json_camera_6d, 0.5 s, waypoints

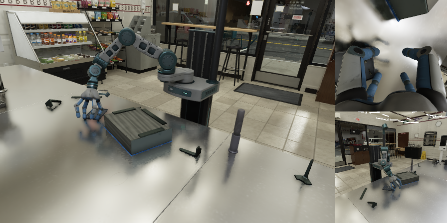R -452 27 1244, -10 99 -10, -74 -14 -66, 86, tips 0 -53 158, 52 0 158, 0 52 157, -53 0 158. Base. Camera 1358, 5 -91 -41
{"arm": {"position": [-0.452, 0.027, 1.244], "rotation": [0.664, -0.013, -0.748, -0.741, -0.142, -0.656], "gripper": 0.086, "thumb": [0.000, -0.053, 0.158], "index": [0.052, 0.000, 0.158], "middle": [0.000, 0.052, 0.157], "ring": [-0.053, 0.000, 0.158]}, "base": [0.000, 0.000, 0.000]}

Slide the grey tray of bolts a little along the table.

{"arm": {"position": [-0.453, 0.027, 1.254], "rotation": [0.653, -0.006, -0.757, -0.751, -0.131, -0.647], "gripper": 0.092, "thumb": [0.000, -0.059, 0.158], "index": [0.052, 0.000, 0.158], "middle": [0.000, 0.053, 0.157], "ring": [-0.059, 0.000, 0.158]}, "base": [0.000, 0.000, 0.000]}
